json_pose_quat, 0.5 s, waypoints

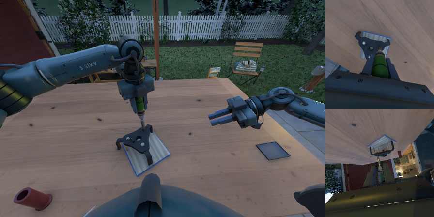R 403 -226 191, 10 86 -50, -99 11 -2, 21. L 460 53 222, 0 0 -100, 48 -88 0, 32. Base. Head -5 41. Camera 113 -7 516, 75 -6 -66, -8 -100 0
{"right": {"position": [0.403, -0.226, 0.191], "rotation": [0.378, -0.582, 0.641, 0.328], "gripper": 0.021}, "left": {"position": [0.460, 0.053, 0.222], "rotation": [0.000, -0.969, -0.249, -0.001], "gripper": 0.032}, "base": [0.000, 0.000, 0.000], "head": [-0.083, 0.717]}

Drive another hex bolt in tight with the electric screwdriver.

{"right": {"position": [0.402, -0.226, 0.192], "rotation": [0.377, -0.583, 0.642, 0.326]}, "left": {"position": [0.460, 0.053, 0.216], "rotation": [0.002, -0.968, -0.249, 0.000], "gripper": 0.000}, "head": [-0.079, 0.713]}
